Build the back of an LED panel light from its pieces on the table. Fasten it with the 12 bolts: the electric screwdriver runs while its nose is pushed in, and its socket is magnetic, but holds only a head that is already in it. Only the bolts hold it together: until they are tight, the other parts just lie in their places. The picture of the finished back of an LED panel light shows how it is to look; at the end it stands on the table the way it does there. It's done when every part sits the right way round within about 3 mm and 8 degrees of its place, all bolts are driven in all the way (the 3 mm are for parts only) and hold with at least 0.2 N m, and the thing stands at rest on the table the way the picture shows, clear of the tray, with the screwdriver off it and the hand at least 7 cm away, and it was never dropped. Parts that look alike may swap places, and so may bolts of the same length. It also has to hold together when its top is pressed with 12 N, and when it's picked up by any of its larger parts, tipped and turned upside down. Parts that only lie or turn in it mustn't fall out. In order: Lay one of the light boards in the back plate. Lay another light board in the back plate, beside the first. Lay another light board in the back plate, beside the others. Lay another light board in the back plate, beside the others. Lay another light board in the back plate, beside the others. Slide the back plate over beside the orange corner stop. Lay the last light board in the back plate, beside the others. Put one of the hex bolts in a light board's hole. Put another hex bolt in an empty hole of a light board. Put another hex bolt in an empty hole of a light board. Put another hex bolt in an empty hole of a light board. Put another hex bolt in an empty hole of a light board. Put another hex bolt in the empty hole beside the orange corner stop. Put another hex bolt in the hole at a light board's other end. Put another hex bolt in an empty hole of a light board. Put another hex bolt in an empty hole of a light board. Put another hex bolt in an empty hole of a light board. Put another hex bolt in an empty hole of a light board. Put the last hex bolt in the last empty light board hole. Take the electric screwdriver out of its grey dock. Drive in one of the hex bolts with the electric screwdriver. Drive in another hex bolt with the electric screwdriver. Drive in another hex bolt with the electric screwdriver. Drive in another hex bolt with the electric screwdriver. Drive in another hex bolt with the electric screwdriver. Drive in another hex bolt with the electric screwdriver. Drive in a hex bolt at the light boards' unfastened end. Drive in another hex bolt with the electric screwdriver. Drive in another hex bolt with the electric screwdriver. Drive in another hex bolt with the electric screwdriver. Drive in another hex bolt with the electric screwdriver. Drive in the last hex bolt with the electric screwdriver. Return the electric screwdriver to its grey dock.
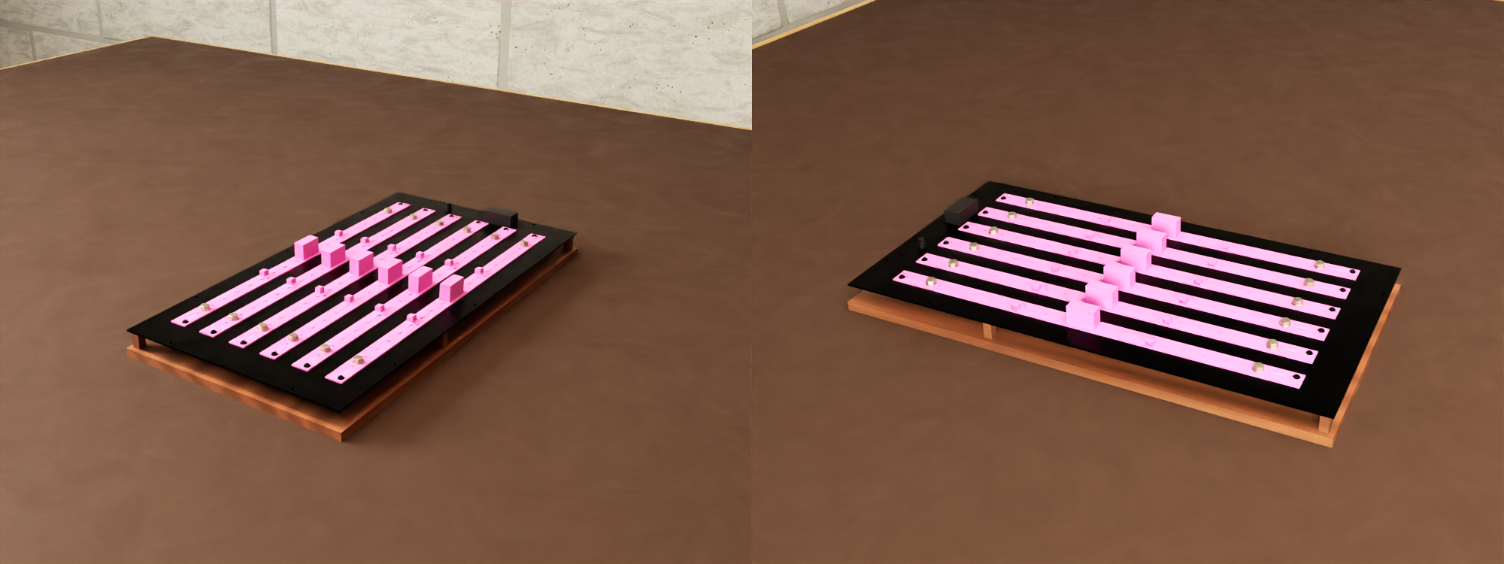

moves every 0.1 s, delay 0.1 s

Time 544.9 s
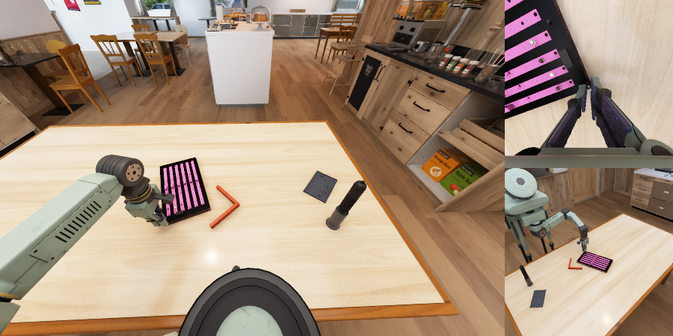C544 R423634321500600500501500400006e413571231 E498545

hold
hold
R500500500500500500505
R500500500500500500504
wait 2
R500500500500500500505
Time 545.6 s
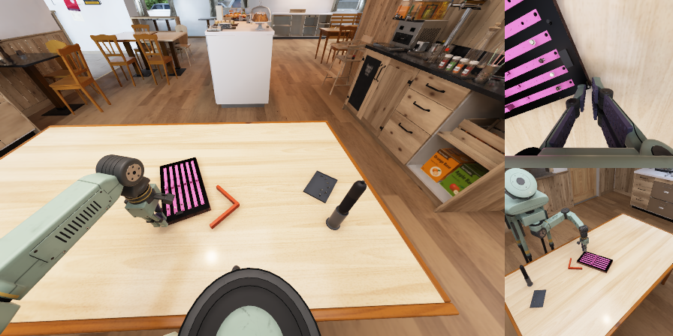C544 R423634321500600500501500400010e413571231 E498545

R500499500500499499500
R500498500500499498500
R500498500500497494500
R501497501501494487500
R501498501502491481500
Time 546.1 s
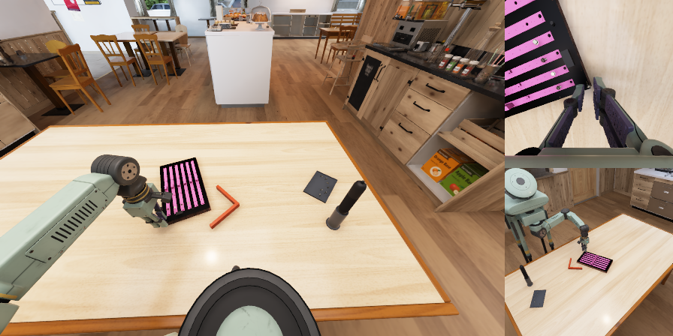C544 R424633321510599500506500400015e413573230 E498545

R500499500503489476500
R500500499504488474500
R500500499505488474500
R500500499506488474500
R500500499508488474500
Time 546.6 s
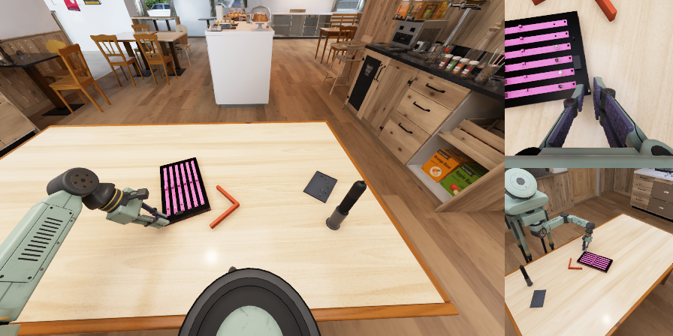C544 R424632321553584515528500404015e415589224 E498545

R500501499509490474500
R500502499510493473500
R499503499510496473500
R497503499510498474500
R498502500509500480500
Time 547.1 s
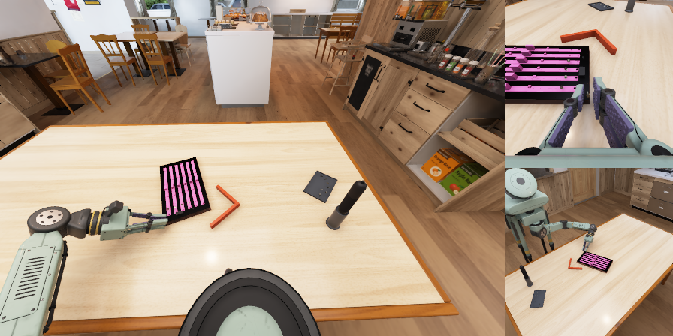C544 R423633320583545535539499408015e421610222 E498545

R500502501506500486500
R500501501504500492500
hold
R500500500
hold
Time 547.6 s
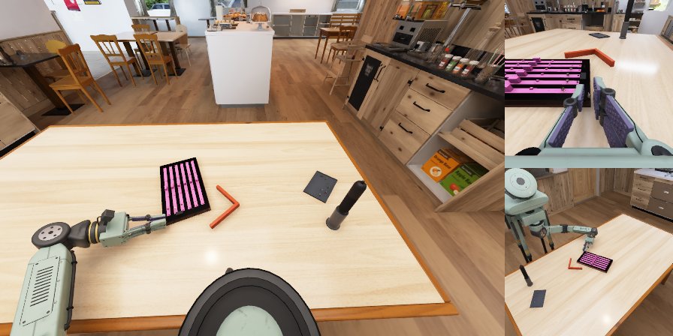C544 R423634320588530537539500408015e422616224 E498545

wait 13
R500500500500500500496
R500501500500498500500
R500501501500496499500
R500501501500495499500
R500501500500495500500
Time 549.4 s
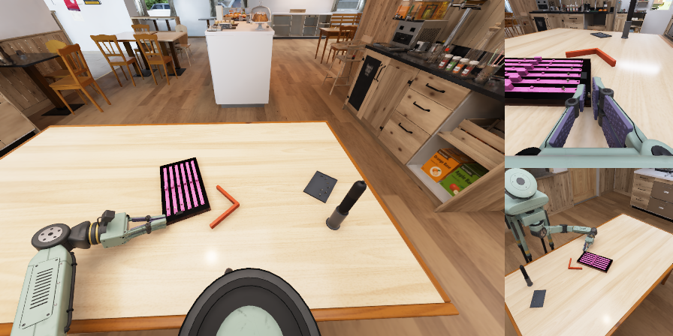C544 R423634320586530540542500409011e424617222 E498545

hold
R500501499
R500501500500500500496
hold
hold
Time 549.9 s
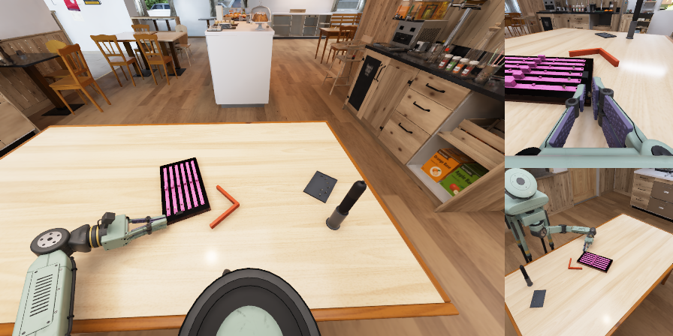C544 R423635320585530543545500411008e424618220 E498545

R499500500500500500497
hold
hold
hold
hold
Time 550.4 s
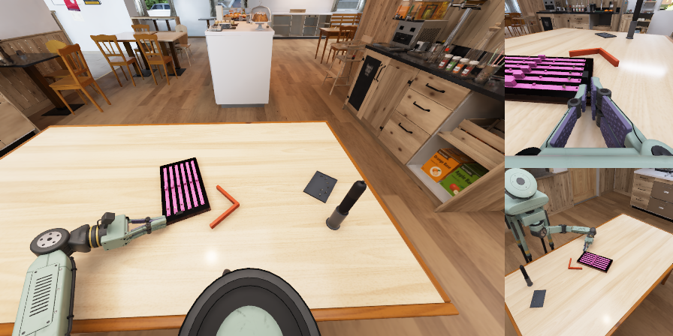C544 R423635320585530543545500411006e424618221 E498545

hold
hold
hold
hold
hold
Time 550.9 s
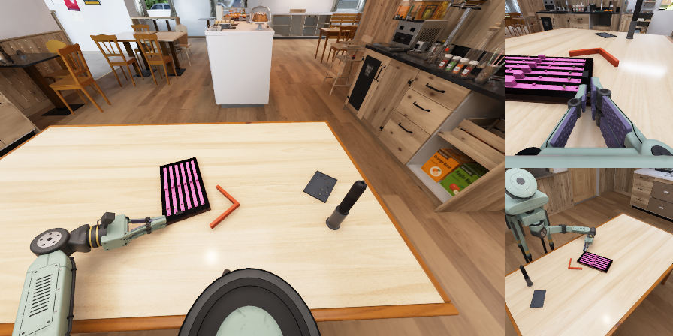C544 R423635320585530543545500411006e424618221 E498545

hold
hold
hold
hold
hold
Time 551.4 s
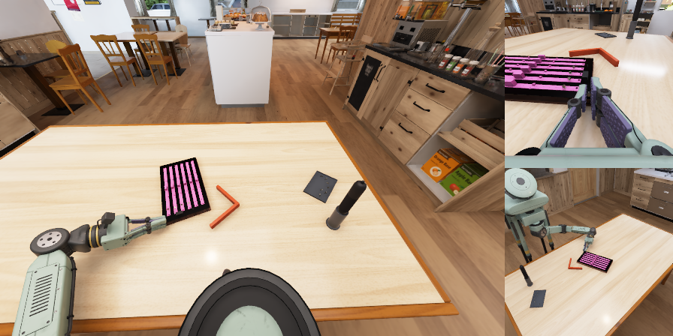C544 R423635320585530543545500411006e424618221 E498545

hold
R500499501499500502500
R501497500498500504500
R502493500495500510500
R502490501491500516500
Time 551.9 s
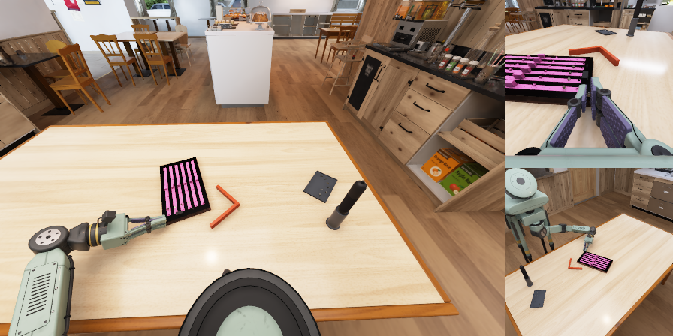C544 R424633320582538542545500411006e423614219 E498545

R504486502488498521500
R506485503486495525500
R509487505486489524500
R513491510487480520500e497453484
R517494514488473515500
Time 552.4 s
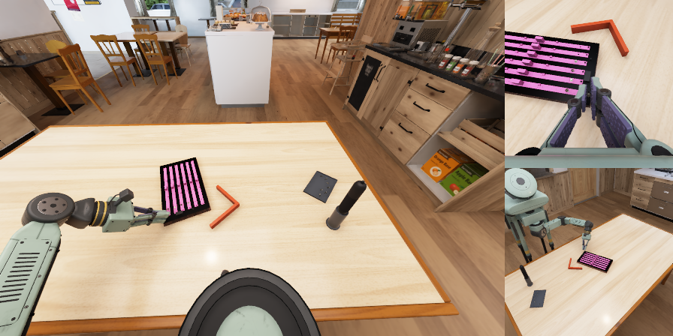C544 R428627323552577538560499420006e419591213 E498545

R519496516488469512500
R519498517487468510500
R519501519486466509500
R518502518485467507500e493446542
R517502518484467505500
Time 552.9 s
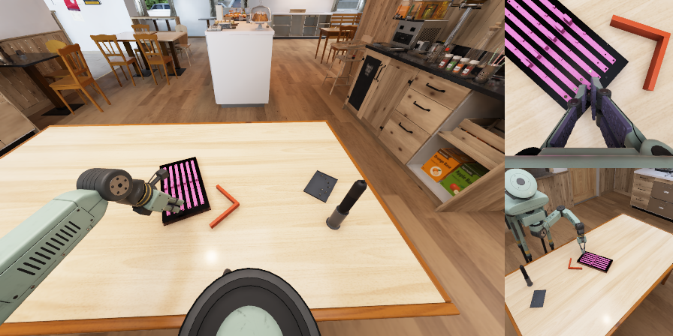C544 R438626333512593534595500468006e416561223 E498545

R516504518484466502500
R515506518484466501500e498480563
R513506518484468499500e498496561
R512507517486471498500
R509507512489478498500
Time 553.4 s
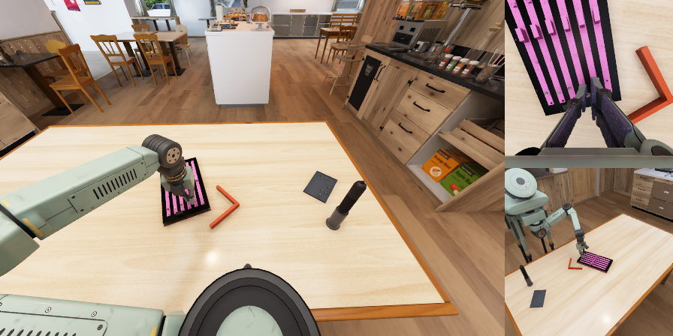C544 R445629342498600508596500526006e415551255 E498545

R506505508493486498500
R502503503497493499500
hold
R500500500
hold
hold
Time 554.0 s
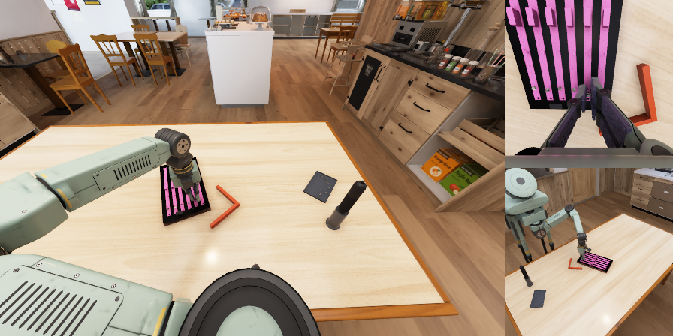C544 R447631344499600501592501539006e416551262 E498545

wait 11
R500502500
R500504501500500499500
R500504501
R498503500
R498502500501500499500
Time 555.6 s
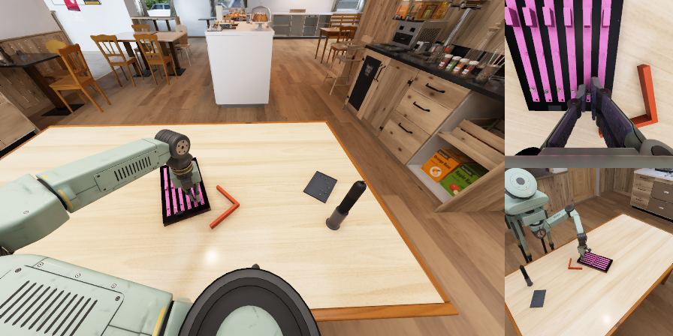C544 R447632345500600501592500539006e416552262 E498545

R498502501
hold
hold
hold
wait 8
R500500499501500501500
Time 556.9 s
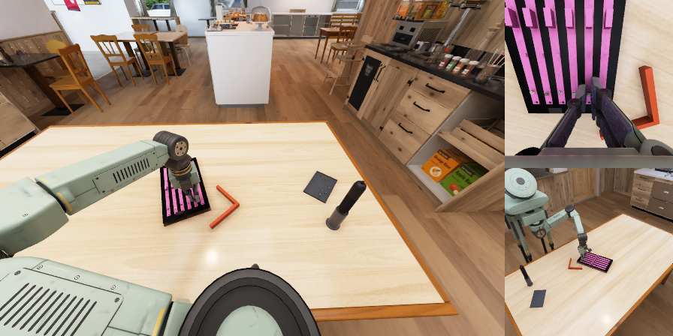C544 R446633345501600502592499539006e416552261 E498545

hold
R500500499501500501500
hold
hold
hold
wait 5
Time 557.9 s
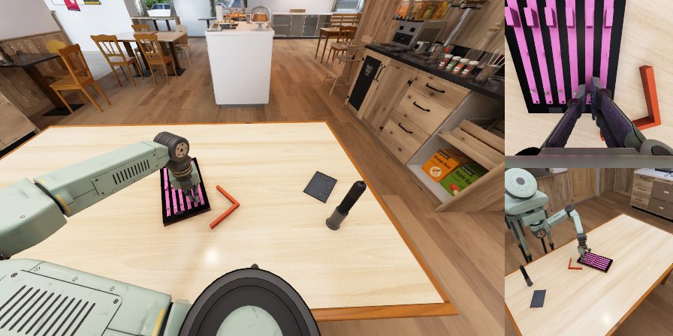C544 R446633344499600503592499539006e416552260 E498545

hold
R500500501499500500500
R500500502498500501500
R500501501
R500502500
R500502500
R500503500
